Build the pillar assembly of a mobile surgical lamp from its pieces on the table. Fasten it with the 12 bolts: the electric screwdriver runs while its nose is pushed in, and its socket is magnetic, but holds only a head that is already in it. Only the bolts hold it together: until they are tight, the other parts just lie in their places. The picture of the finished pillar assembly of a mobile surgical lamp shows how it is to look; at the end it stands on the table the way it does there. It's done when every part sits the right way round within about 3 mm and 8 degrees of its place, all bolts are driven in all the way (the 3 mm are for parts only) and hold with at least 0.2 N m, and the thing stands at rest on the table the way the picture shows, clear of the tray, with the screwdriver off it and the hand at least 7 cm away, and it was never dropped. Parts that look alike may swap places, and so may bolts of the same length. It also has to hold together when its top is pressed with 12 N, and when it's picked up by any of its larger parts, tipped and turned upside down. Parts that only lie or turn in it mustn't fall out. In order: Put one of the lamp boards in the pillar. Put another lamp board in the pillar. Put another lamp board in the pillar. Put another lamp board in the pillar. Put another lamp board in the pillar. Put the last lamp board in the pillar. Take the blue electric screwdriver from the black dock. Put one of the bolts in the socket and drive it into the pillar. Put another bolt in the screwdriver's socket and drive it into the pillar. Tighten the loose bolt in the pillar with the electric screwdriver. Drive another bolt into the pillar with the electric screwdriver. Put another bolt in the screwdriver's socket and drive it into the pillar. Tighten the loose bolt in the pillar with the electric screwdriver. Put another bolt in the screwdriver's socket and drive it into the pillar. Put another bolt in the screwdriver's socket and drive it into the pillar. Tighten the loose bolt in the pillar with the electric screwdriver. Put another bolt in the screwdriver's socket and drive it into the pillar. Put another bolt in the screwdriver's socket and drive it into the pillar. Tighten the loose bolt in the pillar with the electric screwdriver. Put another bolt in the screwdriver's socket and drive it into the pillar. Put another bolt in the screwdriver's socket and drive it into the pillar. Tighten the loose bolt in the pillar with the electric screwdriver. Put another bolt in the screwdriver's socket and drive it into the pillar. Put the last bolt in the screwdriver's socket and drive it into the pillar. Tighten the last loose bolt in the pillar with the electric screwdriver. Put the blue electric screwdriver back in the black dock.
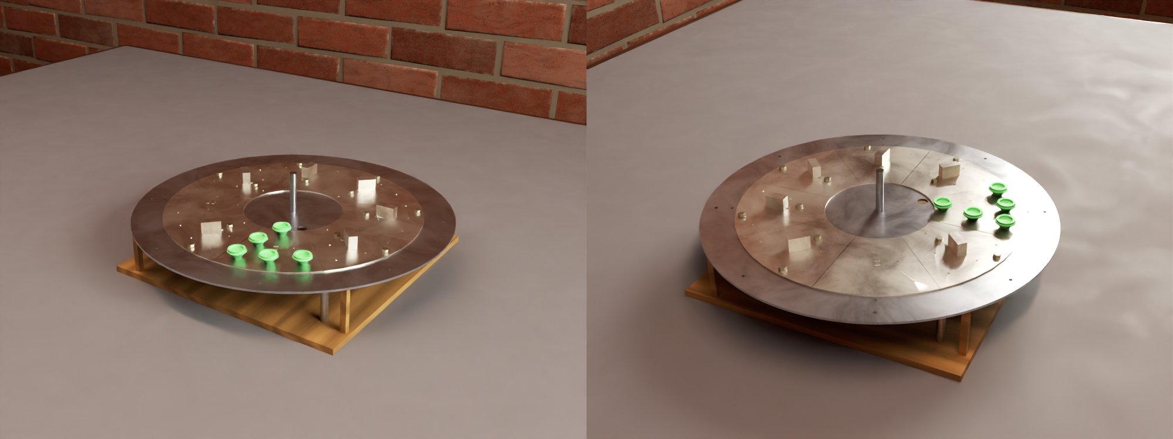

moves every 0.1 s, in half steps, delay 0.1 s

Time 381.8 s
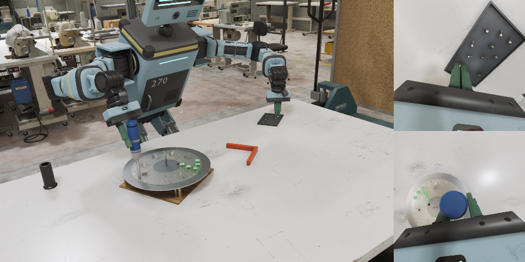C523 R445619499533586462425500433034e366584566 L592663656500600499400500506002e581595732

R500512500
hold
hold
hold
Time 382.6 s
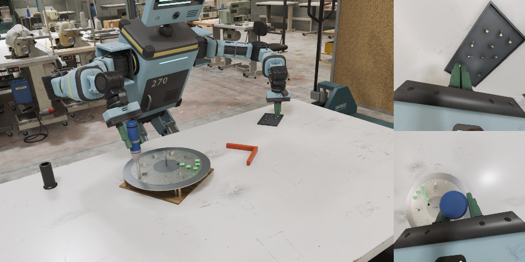C523 R445620499534586462425500433034e366584566 L592663656500600499400500506002e581595732

hold
hold
hold
hold
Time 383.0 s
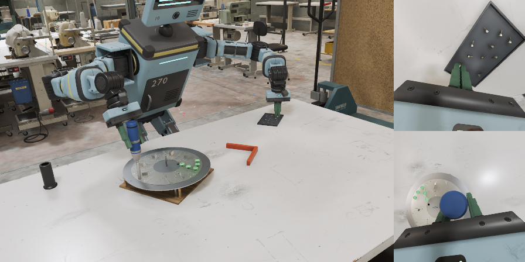C523 R445620499534586462425500433034e366584566 L592663656500600499400500506002e581595732

hold
R502508500
hold
R502504500
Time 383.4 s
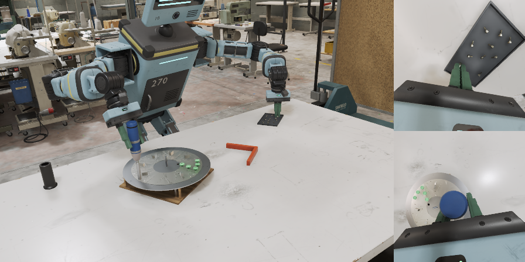C523 R445620499534586462425500433034e366584566 L592663656500600499400500506002e581595732

R500502500
R500500500
R502500500
R502500500
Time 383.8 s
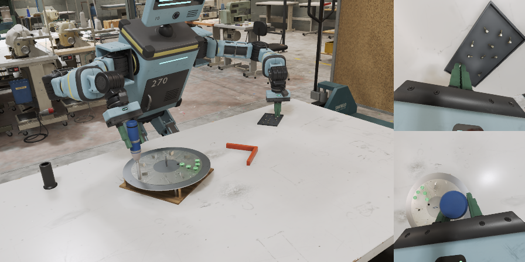C523 R445619499533586462425500433034e366584566 L592663656500600499400500506002e581595732

hold
hold
hold
hold
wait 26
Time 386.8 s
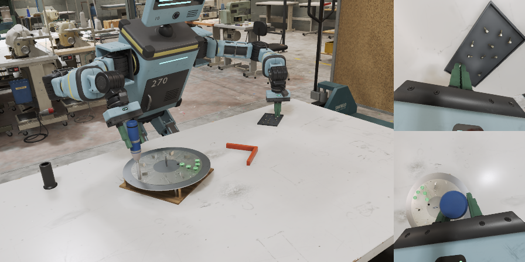C523 R445619499533587462425500433034e367584566 L592663656500600499400500506002e581595732

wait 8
R502498498
hold
R500496500
R502494500
hold
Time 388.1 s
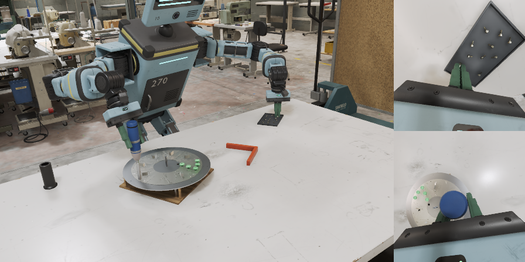C523 R445619498533587463425500433034e367584566 L592663656500600499400500506002e581595732

R502494502
R501494504
R498492500
hold
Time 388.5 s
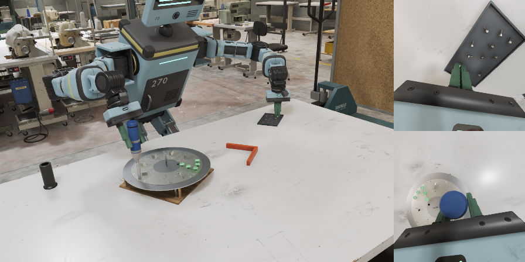C523 R446619499533587463425500433034e367584566 L592663656500600500400500506002e581595732

hold
R500498500
hold
hold
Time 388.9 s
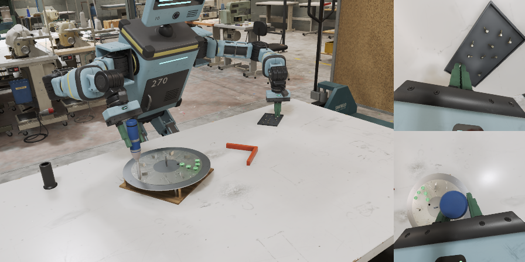C523 R445618498533586463425500433034e367584566 L592663656500600499400500506002e581595732

hold
hold
hold
hold
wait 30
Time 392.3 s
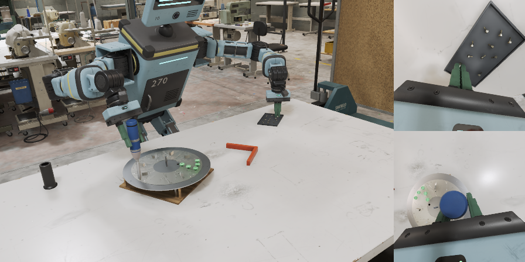C523 R445618498533587463425500433034e367584566 L592663656500600499400500506002e581595732

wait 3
R500490500 L500494500
R500480500 L498484500
R500458500 L495468495498502500500
R502440502 L487454488495504505500
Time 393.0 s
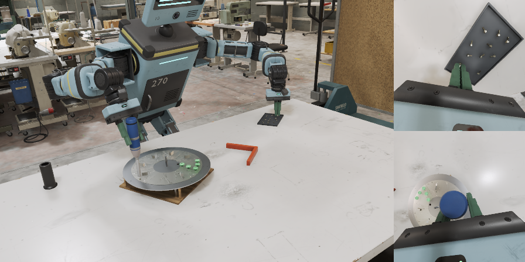C523 R445616498533587463425500433034e367584565 L592661656500600499400501506002e581595732

R514432515 L467454472487512513500
R528436533 L447464452478518521500
R544454552 L431474439471524527500
R556472568 L422476433464528530500
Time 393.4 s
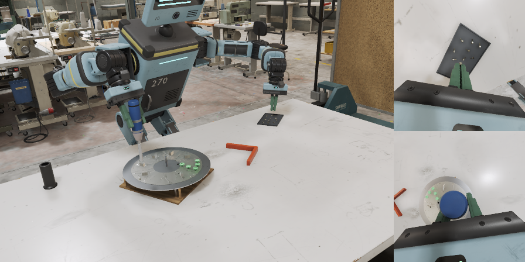C523 R449602503534586462425500433034e370581564 L583652648488599488402490517002e581593732

R563484574e521488491 L419476432460528531500e499516494
R565482574 L419474432457526530500
R563482574 L421468431455524528500
R561482575 L424462433453524527500
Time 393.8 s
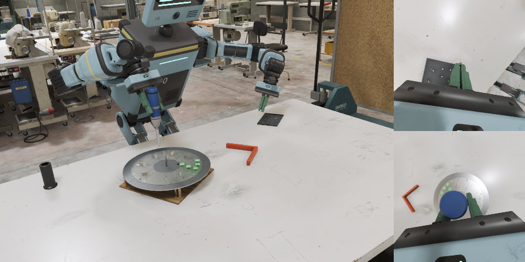C523 R463598519533586462425500433034e375578562 L565646634463586465412479542002e581597730

R563480574 L426456432450524525500
R565476574 L426452434448522524500
R565478574e557478490 L427450438445518522500
R563482574 L430448442445516522500e485546479
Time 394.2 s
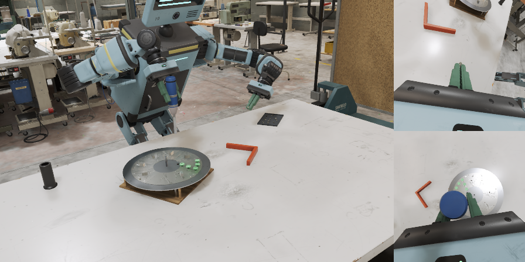C523 R477594535533586463425500433034e386576559 L549636619441560446425484564002e579605726

R562482577e566478492 L440452452451514519500
R564478576 L452456459458510515500e481538480
R563488574e576484500 L468478474472504510500
R565480574 L478484484481502506500e492530492
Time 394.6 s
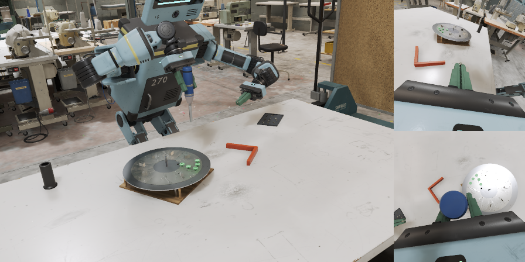C523 R491591551533587463425500433034e400571557 L537627609429532437433498574002e576614722

R566474576 L490484494490502502500
R564482576
R563490574 L500506500500500502500
R567480571
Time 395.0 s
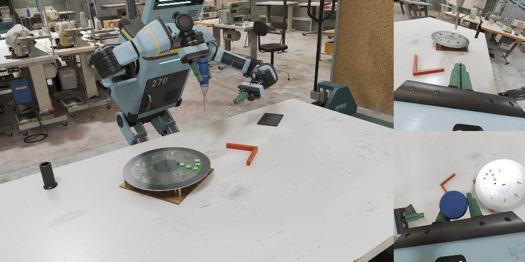C523 R505587568533587463425500433034e417565559 L535625608428526435433501574002e575618720

R567476573
R563478574
R561482571e568464540
R557484565e559460544
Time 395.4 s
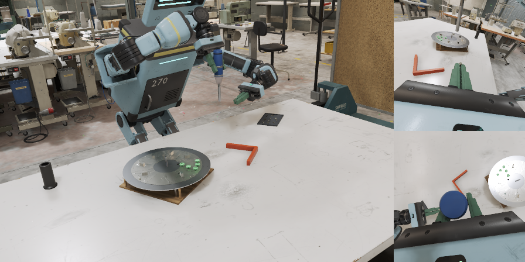C523 R520583584533587463425500433034e436559566 L535625608428526435433501574002e575618720

R550490559
R545500554
R539506547
R536512543
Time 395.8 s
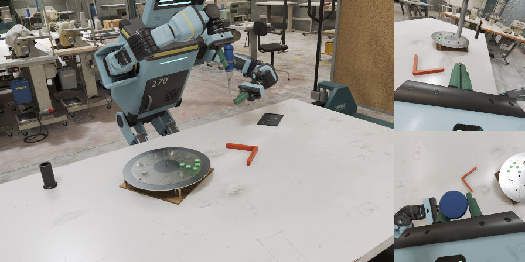C523 R531582596533587463425500433034e448554575 L535625608428526435433501574002e575618720

R531514538
R525514531
R517512523
R511508514
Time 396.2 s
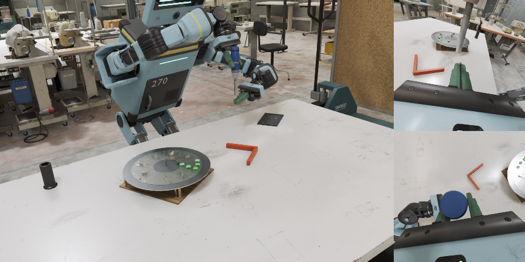C523 R537585604533587463425500433034e456554581 L535625608428526435433501574002e575618720

hold
R500500502
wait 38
R498498502
R495504505
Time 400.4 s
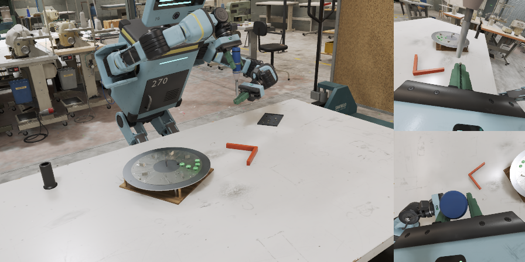C523 R538586605533587463426500433034e458555582 L535625608428526435433501574002e575618720

R491510506
R493514504
R497512503
R498510502
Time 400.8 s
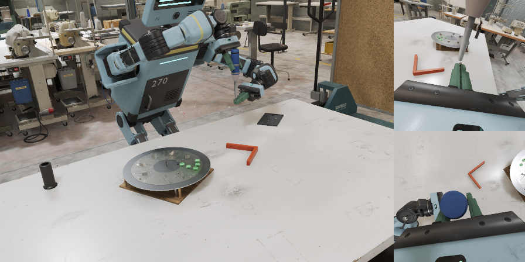C523 R537588606534587463425500433034e458555581 L535625608428526435433501574002e575618720

R498508502
hold
hold
hold
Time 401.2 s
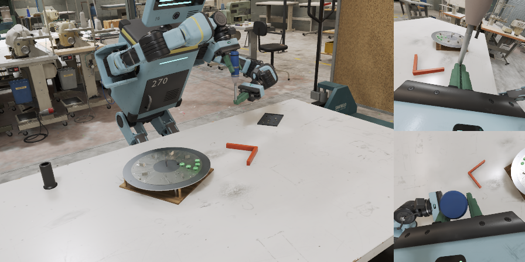C523 R537590606534587463425500433034e458556581 L535625608428526435433501574002e575618720

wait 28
R498500502
R497500505
R495500505
hold
R500500500 L500498500
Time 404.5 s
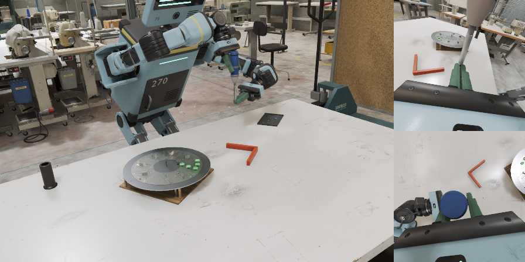C523 R536590607534586462425500433034e458556581 L535625608428526435433501574002e575618720

R502500498
R502500500
R502500502
R503500503
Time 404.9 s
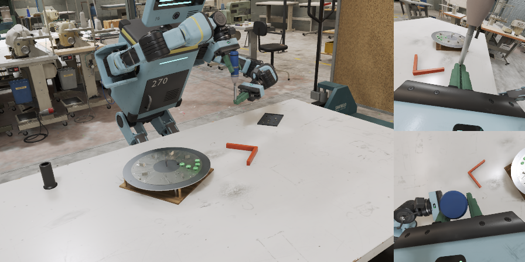C523 R536590607533587463425500433034e458556581 L535625608428526435433501574002e575618720

R501500504
R498500502
R496500501
hold
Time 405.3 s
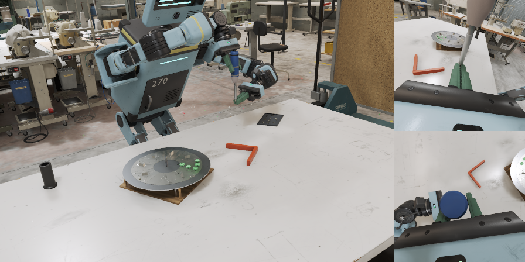C523 R536590607533586462425499433034e458556581 L535625608428526435433501574002e575618720

R498500498
hold
R502500500
R502500502
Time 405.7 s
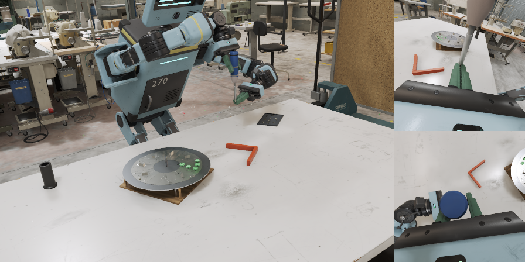C523 R536590607534586463425500433034e457556581 L535625608428526435433501574002e575618720

hold
hold
hold
R500500500
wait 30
R500504500
R500508500 L498498500
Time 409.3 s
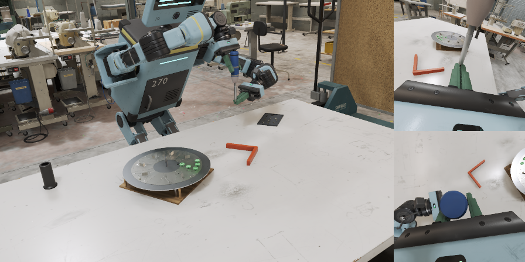C523 R536590607533587463425500433034e458556581 L535625608428526435433501574002e575618720

R500510502 L498496498
R500510502
R501510504 L498494498495500505500
R500508502 L498494498492500508500
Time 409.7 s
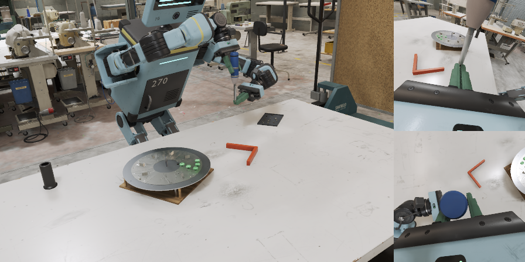C523 R536591607533586462425499433034e458557581 L535625608428527435433501574002e575618720

L498496498487500513500
L497494497483500518500
L497496497484500520500
L497494497483500518500
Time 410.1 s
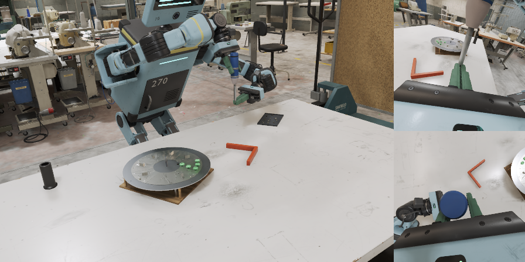C523 R536592607533586462426499433034e458557581 L535625608427515434433501574002e572624721

L498494498487500515500
L498496498490500510500
R500502500
R500498500 L500496500
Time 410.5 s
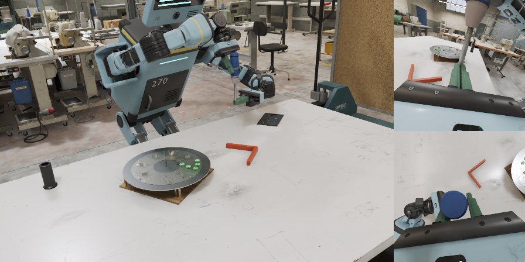C523 R536592607534586462426500433034e458557581 L534625607425501433433501575002e568630720

R500494500
R500494500
hold
R498498500
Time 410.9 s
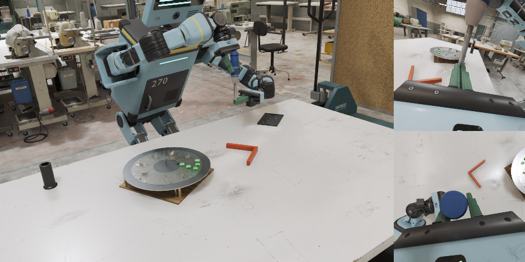C523 R536591607534586463426500433034e458556581 L534624607426500433433501574002e568630720

hold
hold
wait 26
L500502500500498500514
L500502500500498500509
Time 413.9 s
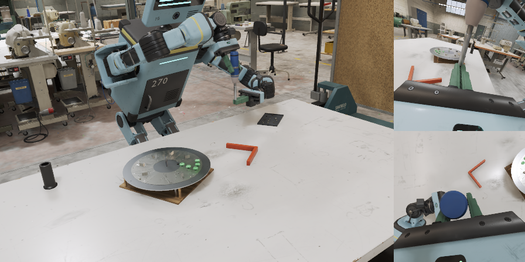C523 R536591607534586463426500433034e458556581 L534624607426500433433501574002e568631720

L500500500500500500500
hold
hold
hold
